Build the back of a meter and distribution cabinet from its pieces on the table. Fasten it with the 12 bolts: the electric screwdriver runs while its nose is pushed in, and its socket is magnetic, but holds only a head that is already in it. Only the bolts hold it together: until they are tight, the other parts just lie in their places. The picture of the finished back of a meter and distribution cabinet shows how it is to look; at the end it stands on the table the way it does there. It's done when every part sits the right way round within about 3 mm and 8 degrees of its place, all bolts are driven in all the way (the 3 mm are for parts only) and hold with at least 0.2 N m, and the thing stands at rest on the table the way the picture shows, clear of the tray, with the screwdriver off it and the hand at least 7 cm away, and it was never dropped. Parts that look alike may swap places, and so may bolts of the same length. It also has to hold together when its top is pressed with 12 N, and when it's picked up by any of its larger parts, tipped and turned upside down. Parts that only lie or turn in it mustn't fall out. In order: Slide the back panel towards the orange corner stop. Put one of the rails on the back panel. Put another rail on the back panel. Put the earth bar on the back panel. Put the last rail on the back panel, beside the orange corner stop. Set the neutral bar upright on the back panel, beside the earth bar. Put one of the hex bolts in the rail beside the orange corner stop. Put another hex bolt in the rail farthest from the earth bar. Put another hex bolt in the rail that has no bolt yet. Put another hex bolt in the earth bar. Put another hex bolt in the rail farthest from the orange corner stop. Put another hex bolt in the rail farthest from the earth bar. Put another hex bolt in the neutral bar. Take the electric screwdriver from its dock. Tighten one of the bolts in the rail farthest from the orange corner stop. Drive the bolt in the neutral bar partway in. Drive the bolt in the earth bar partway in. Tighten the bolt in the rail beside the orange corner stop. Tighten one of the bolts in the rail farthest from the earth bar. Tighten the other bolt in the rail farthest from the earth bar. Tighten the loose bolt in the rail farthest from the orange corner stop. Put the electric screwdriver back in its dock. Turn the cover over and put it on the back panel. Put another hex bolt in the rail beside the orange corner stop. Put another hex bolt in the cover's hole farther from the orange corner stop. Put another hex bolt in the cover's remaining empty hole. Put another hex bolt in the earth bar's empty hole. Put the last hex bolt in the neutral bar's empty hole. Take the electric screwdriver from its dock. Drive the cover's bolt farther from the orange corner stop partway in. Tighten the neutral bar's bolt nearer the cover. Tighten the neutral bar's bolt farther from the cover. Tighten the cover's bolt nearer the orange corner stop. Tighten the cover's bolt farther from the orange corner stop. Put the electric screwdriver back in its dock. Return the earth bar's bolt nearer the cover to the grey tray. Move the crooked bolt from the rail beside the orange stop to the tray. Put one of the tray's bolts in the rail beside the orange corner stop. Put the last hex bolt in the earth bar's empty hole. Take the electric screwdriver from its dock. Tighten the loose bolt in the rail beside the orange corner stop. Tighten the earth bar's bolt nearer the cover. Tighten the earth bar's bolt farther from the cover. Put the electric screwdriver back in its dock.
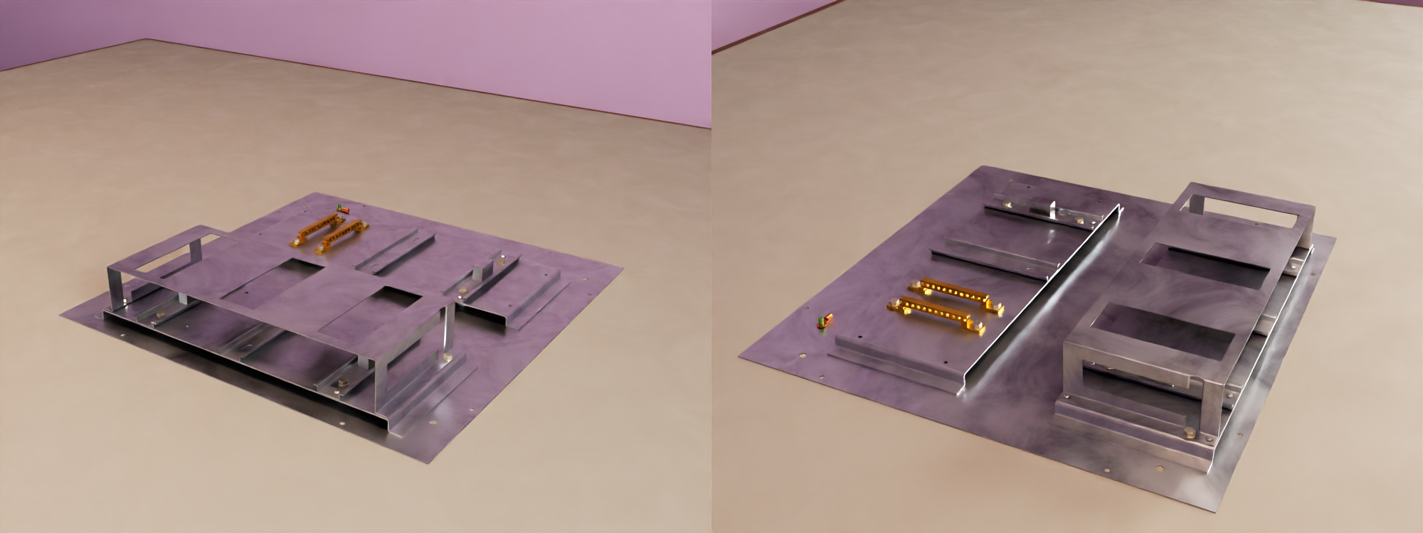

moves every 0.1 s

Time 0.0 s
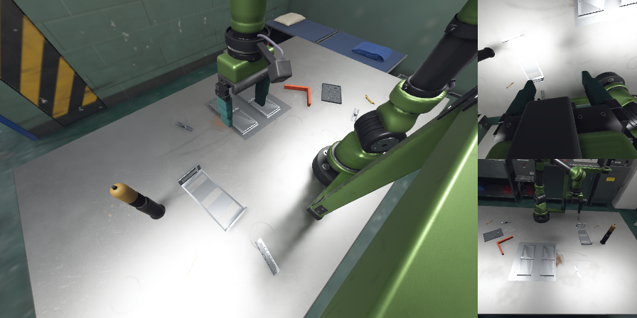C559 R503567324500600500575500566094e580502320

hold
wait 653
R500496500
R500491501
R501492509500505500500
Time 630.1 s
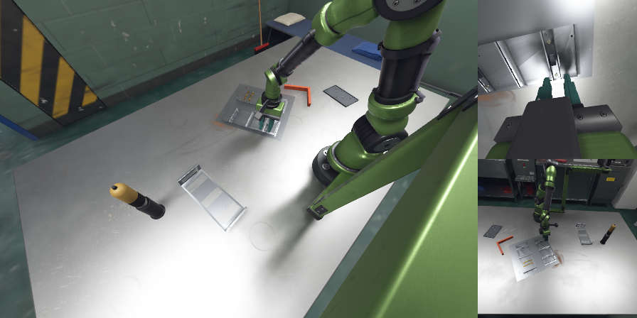C559 R527627365501600501593500462027e553510322

hold
hold
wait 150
R501498500500499500500
R503493502
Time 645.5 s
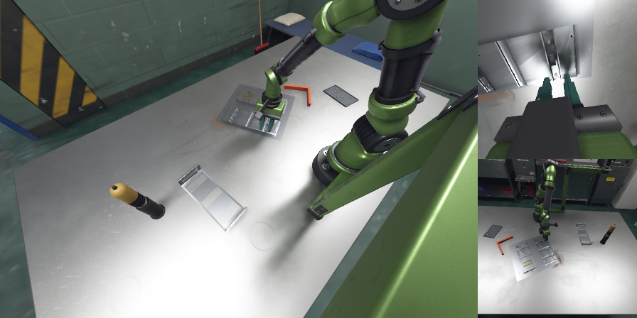C559 R528626365501600501593500463027e554510322

R508490506498497501500
R515490513494493502500
R524490520491490502500
R531488527488487503500
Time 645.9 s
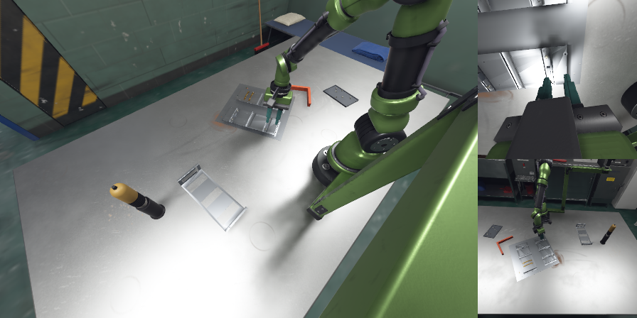C559 R536621372498599490597499474027e559508327

R536488530487485503500
R539490532486484502500
R539493532486483501500
R540494532486484500500
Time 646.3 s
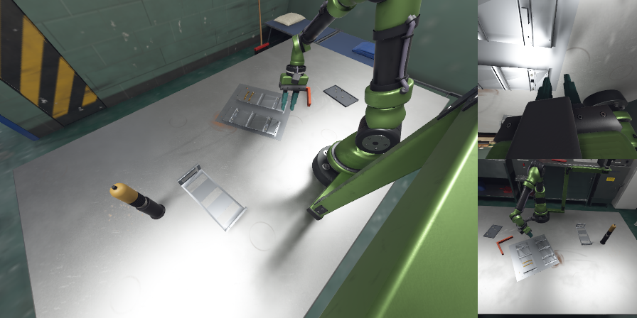C559 R553617387500595469600499499027e559511343

R542495531486484499500
R543497531486483498500e496525543
R543499531485483498500
R543500530485484497500
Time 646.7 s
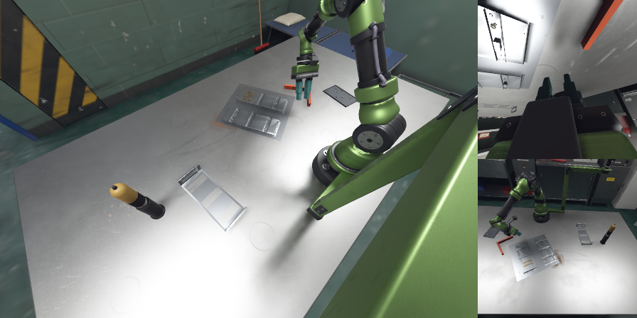C559 R572615401513585450597499524027e559522362

R544501529486484496500
R544501530487483495500
R545502531487483494500
R545504530487483493500
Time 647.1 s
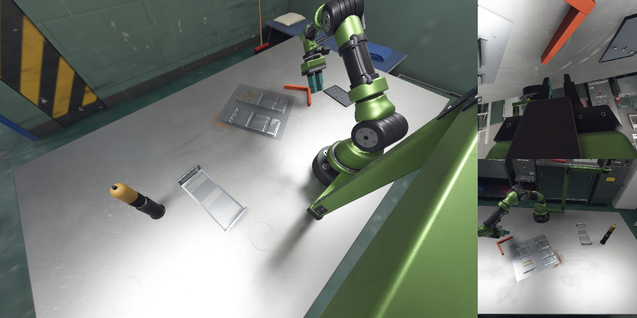C559 R592616414534572439588499547027e563537379

R545506529488483492500
R546507528488483491500
R547509527489483490500
R546511526490483490500
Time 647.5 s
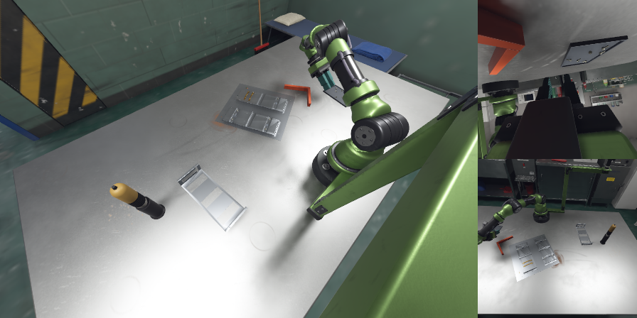C559 R613620426558554439573499568027e569555390

R542512524491484491500
R537511521492486492500
R527510516495490493500
R513511509498494496500
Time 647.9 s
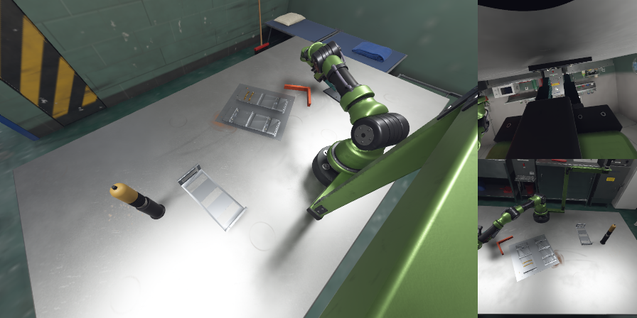C559 R627625434573541445561500579027e574570395

R505509504
hold
R500501501500499500500
R499500500
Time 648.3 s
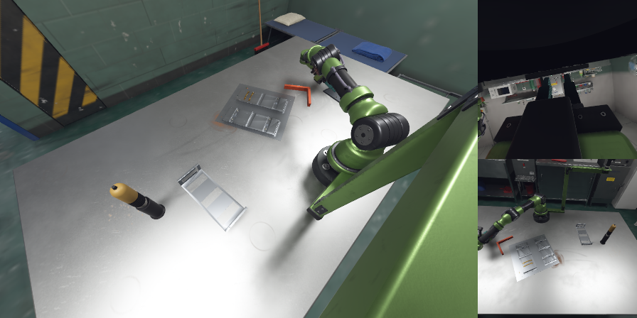C559 R628627435574540446559500581027e574573395

hold
hold
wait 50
R500500500500500500492
R500500500500501500500
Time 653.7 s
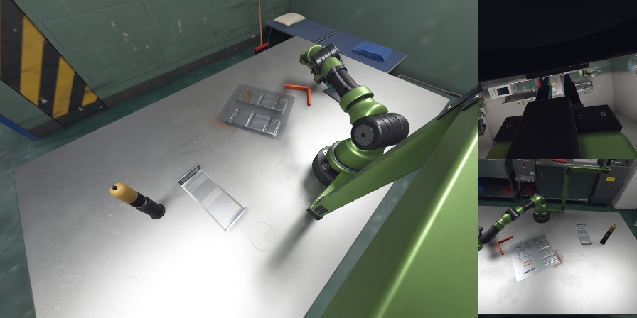C559 R627627435574540446559500581027e574572395

R501501500
R501502500500501500500
R500504500500501500494
R500505500
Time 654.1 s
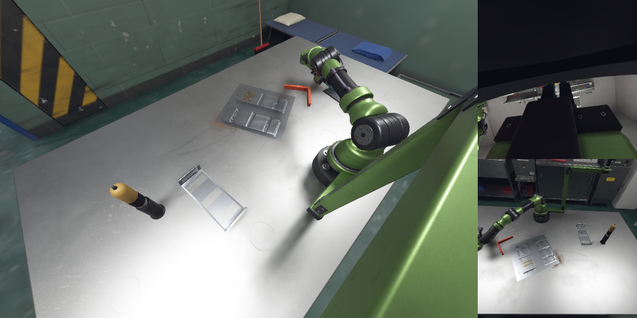C559 R628628435573540445561500580013e575574396

R500505500
R500503500
hold
R500501500500500500497
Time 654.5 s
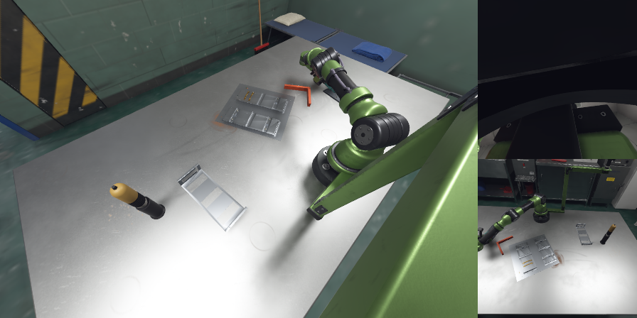C559 R628629435573540445561499580009e575575396

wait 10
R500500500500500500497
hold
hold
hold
